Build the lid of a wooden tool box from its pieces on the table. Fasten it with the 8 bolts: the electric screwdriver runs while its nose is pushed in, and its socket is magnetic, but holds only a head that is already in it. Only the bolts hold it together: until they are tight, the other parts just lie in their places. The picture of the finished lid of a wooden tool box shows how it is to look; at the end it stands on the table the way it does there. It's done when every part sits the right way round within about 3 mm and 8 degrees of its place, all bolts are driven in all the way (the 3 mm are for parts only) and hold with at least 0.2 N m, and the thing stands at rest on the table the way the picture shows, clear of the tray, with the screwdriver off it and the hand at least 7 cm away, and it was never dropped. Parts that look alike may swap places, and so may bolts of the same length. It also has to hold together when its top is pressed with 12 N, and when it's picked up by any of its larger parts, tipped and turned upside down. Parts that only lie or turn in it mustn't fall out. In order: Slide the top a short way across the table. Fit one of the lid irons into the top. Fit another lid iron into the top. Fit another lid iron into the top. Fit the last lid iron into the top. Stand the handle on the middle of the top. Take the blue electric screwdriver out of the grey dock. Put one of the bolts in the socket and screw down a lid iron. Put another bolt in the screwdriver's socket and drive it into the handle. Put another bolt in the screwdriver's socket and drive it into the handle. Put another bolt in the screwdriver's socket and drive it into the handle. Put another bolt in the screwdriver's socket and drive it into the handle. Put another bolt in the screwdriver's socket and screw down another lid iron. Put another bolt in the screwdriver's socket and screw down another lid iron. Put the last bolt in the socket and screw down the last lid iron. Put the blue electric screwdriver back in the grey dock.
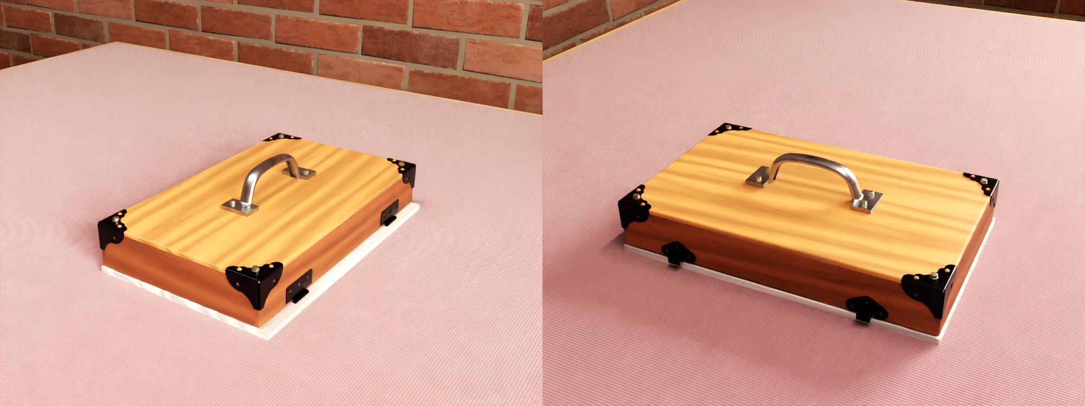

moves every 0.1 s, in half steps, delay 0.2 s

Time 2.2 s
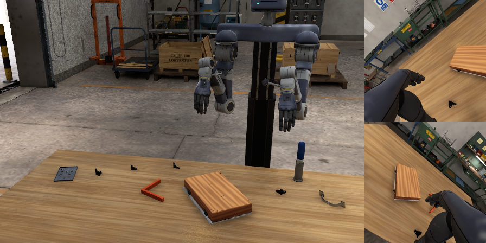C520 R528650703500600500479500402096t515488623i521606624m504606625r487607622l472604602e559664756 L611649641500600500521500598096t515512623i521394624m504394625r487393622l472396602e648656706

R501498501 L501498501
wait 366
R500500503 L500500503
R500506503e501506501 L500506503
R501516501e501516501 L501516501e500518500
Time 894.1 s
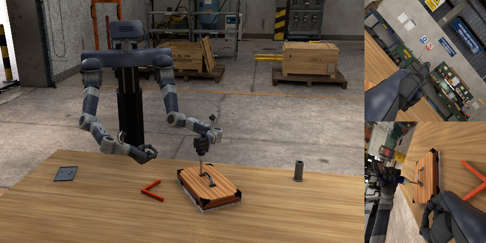C520 R465691666575503566555553435000t518541606i520550608m506545563r490543556l478542551e372674717 L506670643409492459458514590000t564404580i522463574m505464574r489466573l471455576e489681744

hold
Li500499494
L499510501
hold
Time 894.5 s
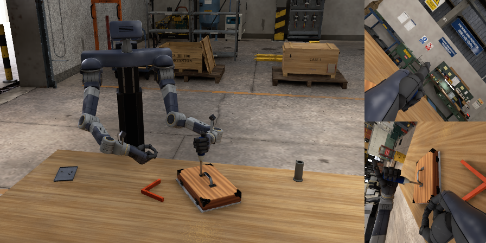C520 R465691666575503566555553435000t518541606i520550608m506545563r490543556l478542551e372674717 L506670643409492459458514590000t564404580i522463574m505464574r489466573l471455576e489681744

L500510503
hold
hold
hold
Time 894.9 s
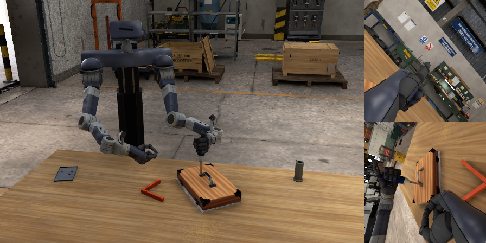C520 R465691666575503566555553435000t518541606i520550608m506545563r490543556l478542551e372674717 L506671643409493459458514590000t564404580i522463573m505464574r489466573l471455576e489681744

L500510503
hold
hold
hold
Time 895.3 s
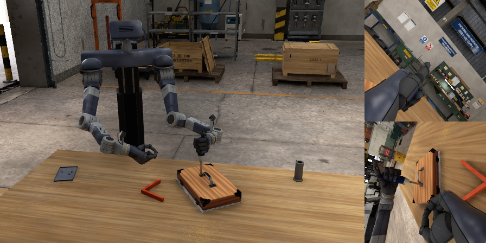C520 R465691666575503566555553435000t518541606i520550608m506545563r490543556l478542551e372674717 L506671643409492459458514590000t564404580i522463573m505464574r489466573l471455576e489681744

hold
hold
hold
hold
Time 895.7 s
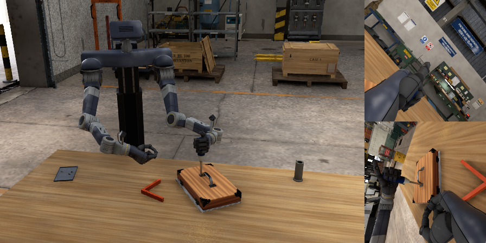C520 R465691666575503566555553435000t518541606i520550608m506545563r490543556l478542551e372674717 L506671643409492459458514590000t564404580i522463573m505464574r489466573l471455576e489681744

Le492492488
Lm500498492
hold
hold
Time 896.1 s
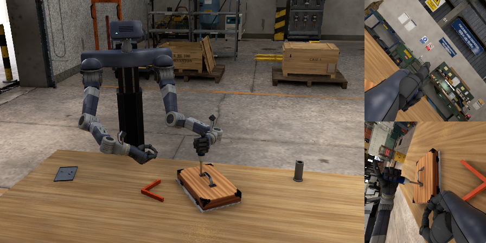C520 R465691666575503566555553435000t518541606i520550608m506545563r490543556l478542551e372674717 L506671643409492458458514589000t564404580i522463573m505464574r489466573l471454576e487681742

hold
hold
L499510501
hold
hold
L500510503
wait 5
L500506503
L500502503
L499498501500496500500
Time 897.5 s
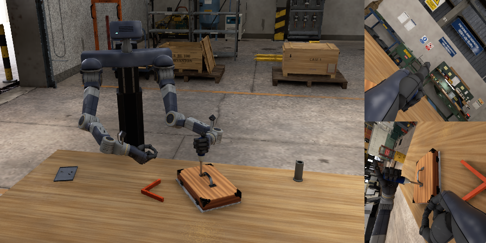C520 R465691666575503566555553435000t518541606i520550608m506545563r490543556l478542551e372674717 L506671643409493459458514590000t564404580i522463573m505465574r489466573l471454576e488680742

L500494500500492500500
L501492499500490500500
L500490500
L499488504499502499500
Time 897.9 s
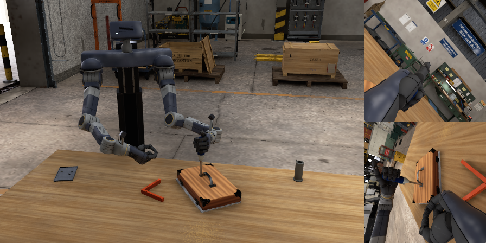C520 R465691666575503566555553435000t518541606i520550608m506545563r490543556l478542551e372674717 L506670642411493455454514588000t564404580i522463573m505465574r489466573l471454576e485682743

L498486509499510499500
L497486506
L497490503500500497500
L499494501500496497500
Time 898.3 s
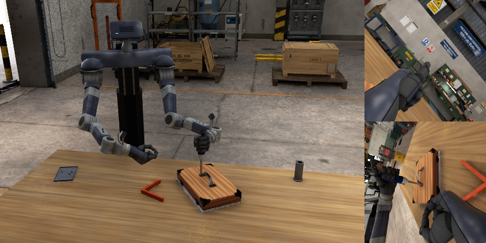C520 R465691666575503566555553435000t518541606i520550608m506545563r490543556l478542551e372674717 L507668642410492457456514589000t564404580i522463573m505465574r489466572l471455576e487681742

L497496503
hold
hold
hold
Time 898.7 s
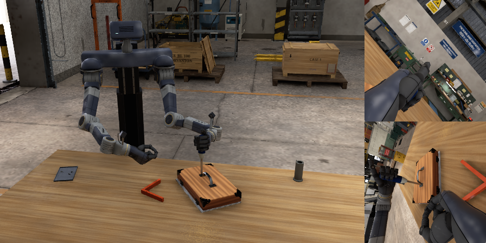C520 R465691666575503566555553435000t518541606i520550608m506545563r490543556l478542551e372674717 L507668642411492456455514588000t564404580i522463573m505465574r489466572l471455576e486681743

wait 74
R496498504499498501500t501508496i501493495m500500501r500500501l500499501 L499492501
R490498505493496505500t502515491i503486490m500500502l500499502 L497484500
R486498506488492508500i502486489r500500502e491484489 L496476502
R482498508484490512500t502509495i502492494m500501503r500499504 L495474503501500499500
